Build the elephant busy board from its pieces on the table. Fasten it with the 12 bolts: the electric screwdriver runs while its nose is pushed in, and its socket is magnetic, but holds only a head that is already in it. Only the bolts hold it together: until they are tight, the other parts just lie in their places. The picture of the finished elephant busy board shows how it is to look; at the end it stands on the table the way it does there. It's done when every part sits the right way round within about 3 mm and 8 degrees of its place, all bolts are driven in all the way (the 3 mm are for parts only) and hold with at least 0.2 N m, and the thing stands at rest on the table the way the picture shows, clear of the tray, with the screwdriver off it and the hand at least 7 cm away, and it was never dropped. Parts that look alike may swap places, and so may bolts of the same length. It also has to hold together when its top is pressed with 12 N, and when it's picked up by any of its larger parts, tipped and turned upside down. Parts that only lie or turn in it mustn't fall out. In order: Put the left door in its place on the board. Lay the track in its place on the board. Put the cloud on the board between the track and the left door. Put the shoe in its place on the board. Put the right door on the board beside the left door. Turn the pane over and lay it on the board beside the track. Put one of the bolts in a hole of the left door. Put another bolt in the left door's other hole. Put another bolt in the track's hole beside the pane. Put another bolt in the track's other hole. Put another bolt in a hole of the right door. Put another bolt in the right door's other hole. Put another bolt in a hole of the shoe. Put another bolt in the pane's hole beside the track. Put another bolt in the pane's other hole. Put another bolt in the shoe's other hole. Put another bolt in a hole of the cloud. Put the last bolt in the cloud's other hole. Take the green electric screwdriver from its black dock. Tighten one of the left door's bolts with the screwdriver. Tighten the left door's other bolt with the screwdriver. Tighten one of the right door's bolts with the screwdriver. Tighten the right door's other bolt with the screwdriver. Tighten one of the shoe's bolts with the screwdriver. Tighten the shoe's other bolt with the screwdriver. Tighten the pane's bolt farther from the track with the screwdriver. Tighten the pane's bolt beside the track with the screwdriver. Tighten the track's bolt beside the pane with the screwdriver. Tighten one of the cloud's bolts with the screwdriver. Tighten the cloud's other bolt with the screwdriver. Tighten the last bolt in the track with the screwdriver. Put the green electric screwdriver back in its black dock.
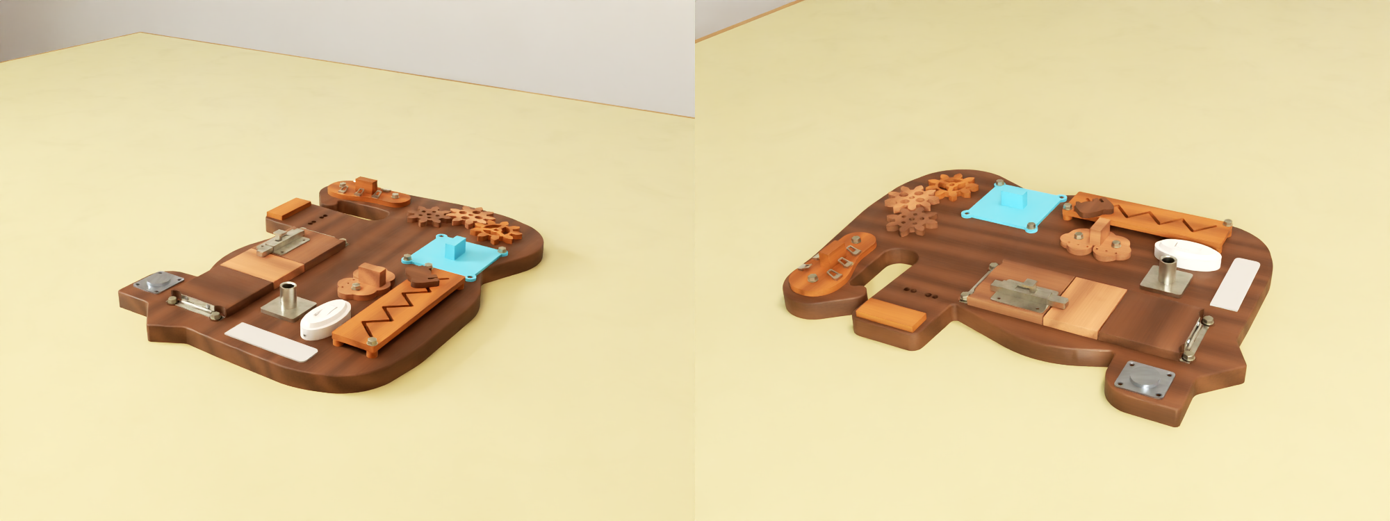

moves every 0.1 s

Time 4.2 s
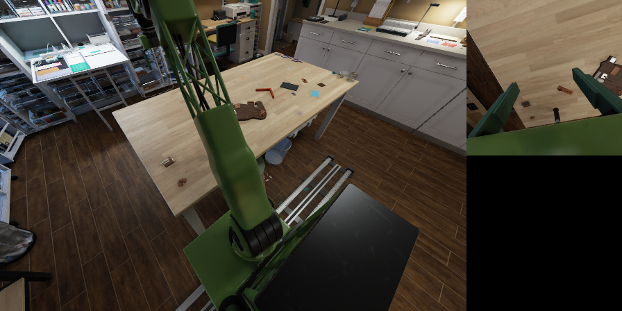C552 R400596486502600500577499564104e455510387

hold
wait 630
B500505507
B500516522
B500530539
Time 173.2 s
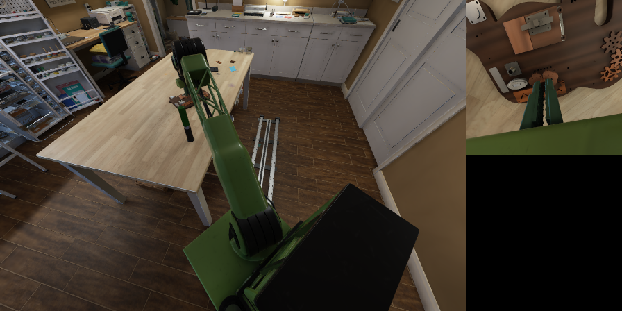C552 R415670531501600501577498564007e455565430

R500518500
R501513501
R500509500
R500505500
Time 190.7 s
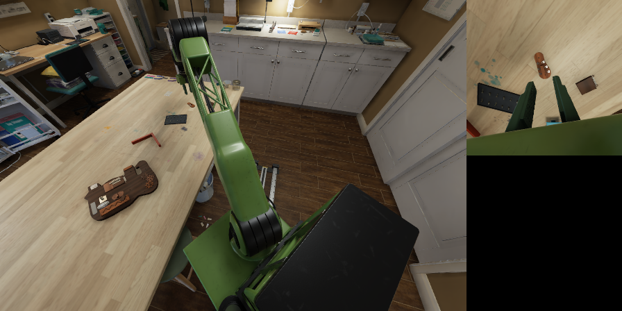C552 R420658520501600500575499566032e459548422

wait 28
R500501500500500500486
R500510499
R499521499
R498529499500499500500
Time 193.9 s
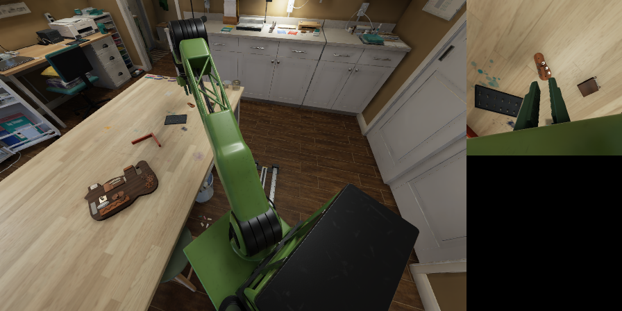C552 R420662520501600500575499566018e458549423

R498530498
R499531498
R499531499
R499525499500499500500
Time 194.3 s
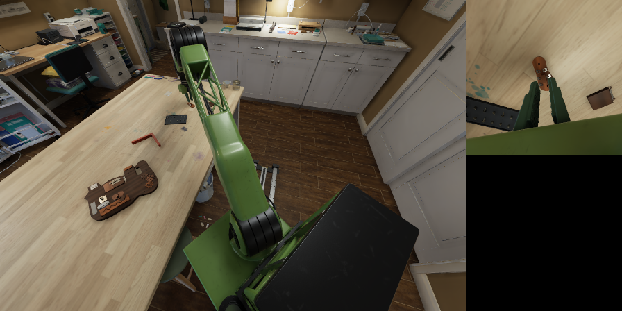C552 R419676520501600500574499567018e457555426

R500518499
R500510500
R500505500
hold
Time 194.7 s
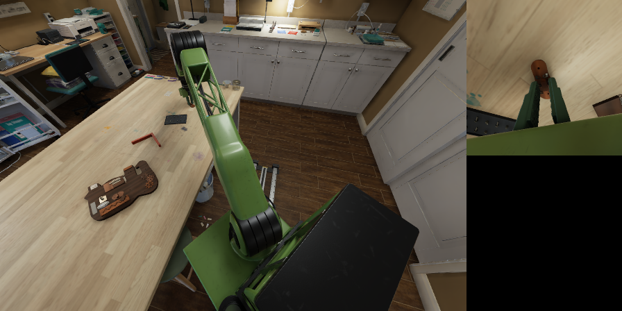C552 R419681519501600500574499568018e456558427

R500501500
R500501500500500500489
hold
hold
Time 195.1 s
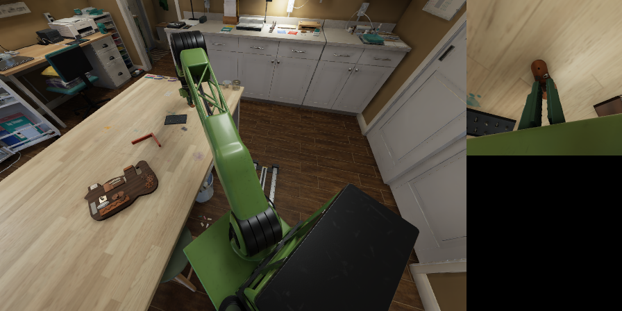C552 R419681519501600500574499568008e456558427

hold
hold
R500500500500500500497
hold
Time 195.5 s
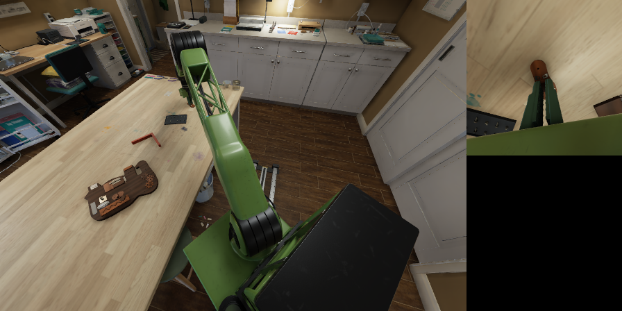C552 R419681519501600500574499568007e456558427

hold
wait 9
R500494500
R500481500
R499472495500497500500
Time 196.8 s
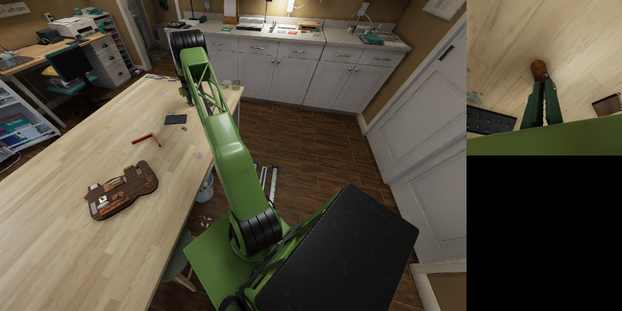C552 R419678519501600500574499568007e456557426

R496474482500490500500
R492483469500482500500
R490490458500476500500
R488496452500473499500
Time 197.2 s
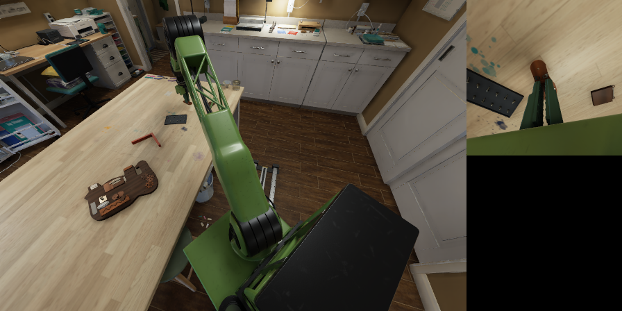C552 R417670511501600501560499580007e455544418

R488498450500471499500
R488498450500471500500
R488497450500471500500
R487497450499471500500
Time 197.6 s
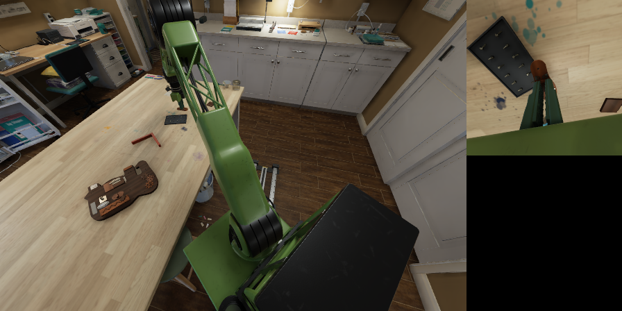C552 R411669490501600502521498598007e451532406

R487498450499471500500
R488499450500471500500
R488498449500471500500
R487497449499472500500
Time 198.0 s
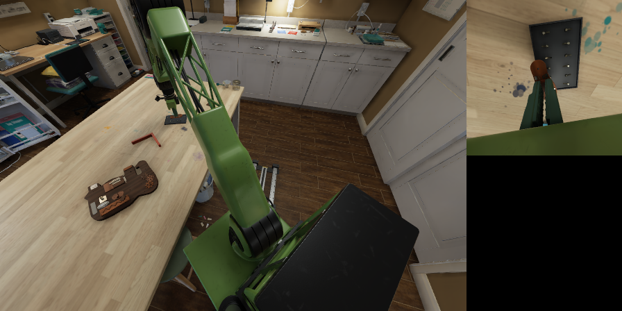C552 R404668465500600503472497596007e447522395

R487498450499472500500
R487498450500471500500
R488498450500471500500
R488498450500471500500
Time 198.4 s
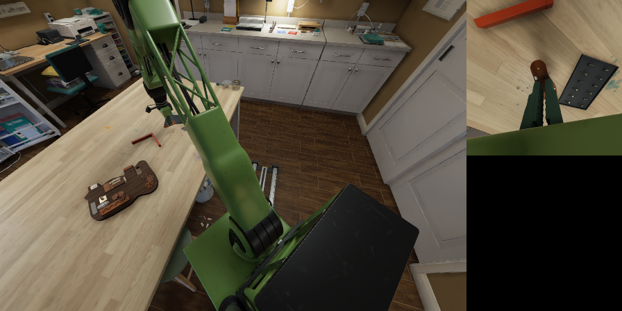C552 R397668444499600503435497576007e442514383

R487498451499471500500
R487497451499471500500
R488498450500472500500
R488498450500472500500
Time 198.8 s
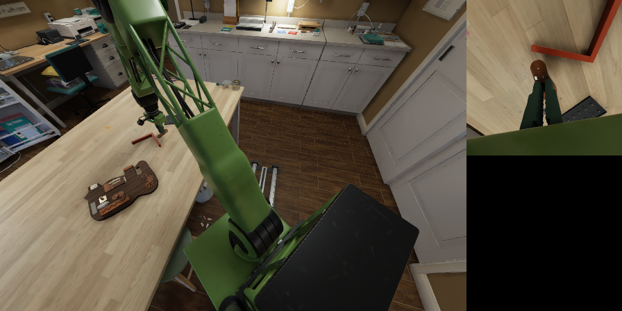C552 R391667422498600502409497542007e438508371

R488498450499471500500
R488499451499471500500
R489498450500471500500
R488498450500471500500
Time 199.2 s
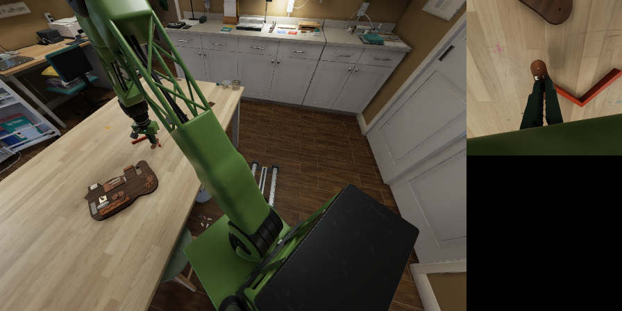C552 R386666403498600502400498505007e433504359

R488499450499471500500
R489499452499472500500
R490498454499474500500
R491499460499478500500
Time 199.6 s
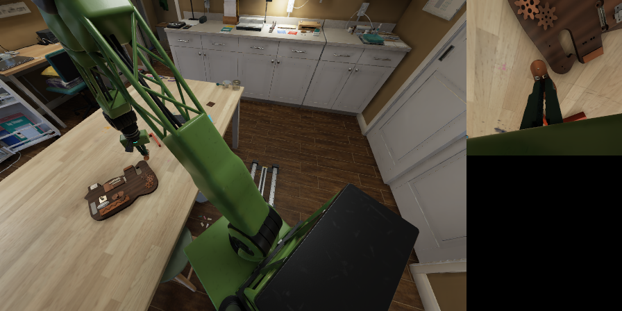C552 R381666379498600500409498459007e428501347

R493499471499484500500
R495499483500490500500
R497499493500495501500
hold
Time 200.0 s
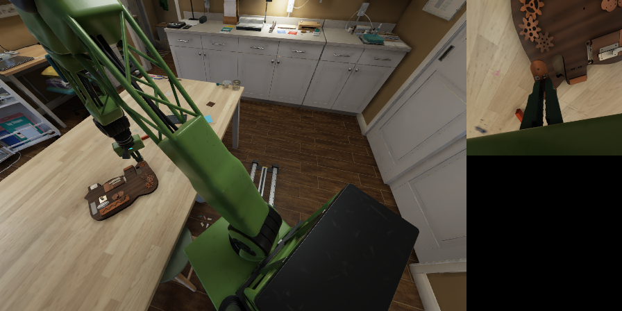C552 R378665370497600500417498444007e426499342

hold
hold
B502498502
B508489511
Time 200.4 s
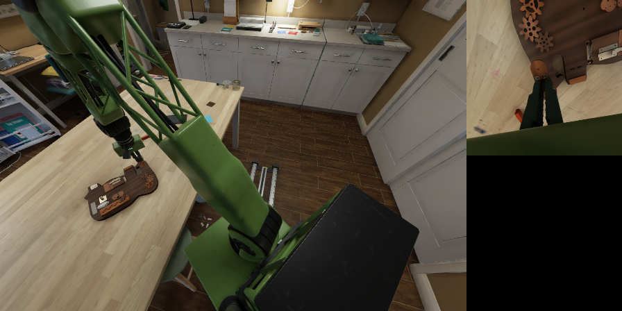C552 R378665370497600499417497444007e426499342

B515477522
R501500500 B519471528
B517474524
B508486512
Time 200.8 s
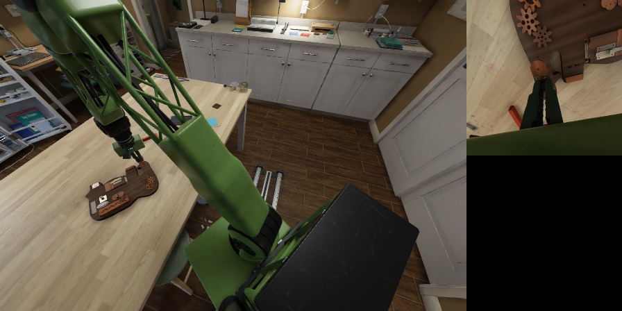C552 R379665370497600499417497444007e426499342

hold
hold
hold
hold
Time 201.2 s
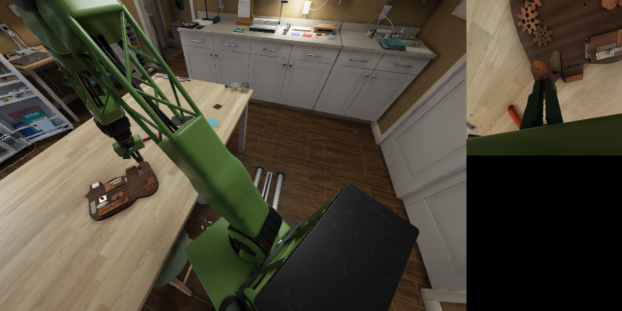C552 R379665370497600499417497444007e426499342

hold
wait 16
R500501500
R500509500
R500519499
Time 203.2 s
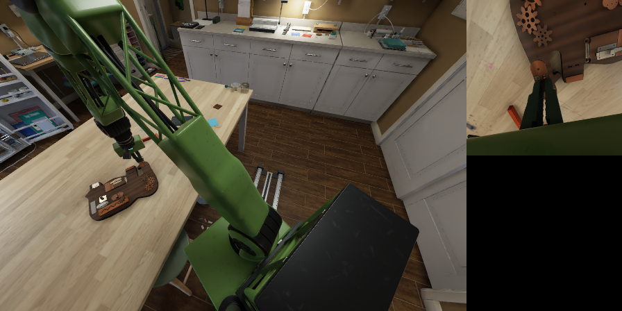C552 R379666370497600499417497444007e425500343

R500523499
R500520499
R500514500
R500509500
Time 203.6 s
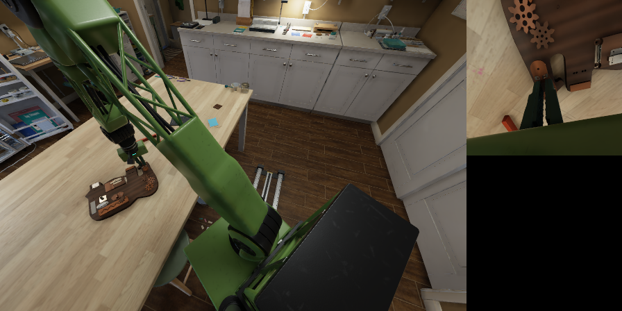C552 R379675370497600499417497444007e420505346

R500505500
R500503500
hold
hold
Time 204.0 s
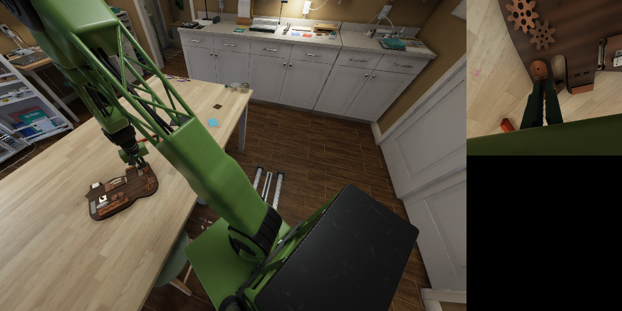C552 R379677370497600499417497444007e419507347

hold
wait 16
R500501500499501499500
R499503501
R499504501
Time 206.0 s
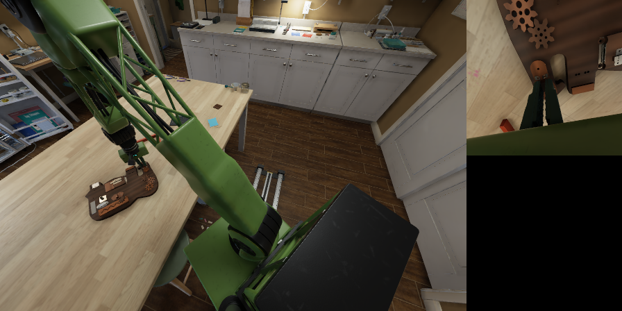C552 R378677370498600498417497445007e419507347

R500504500
R501503500
hold
R500502500
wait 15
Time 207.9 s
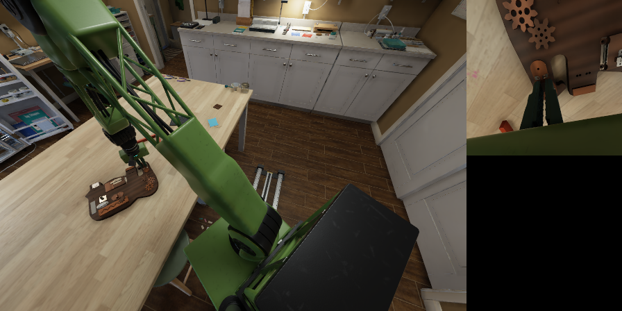C552 R378678370498600498417497445007e418508348

R500501500500500500509
hold
R500500500
hold
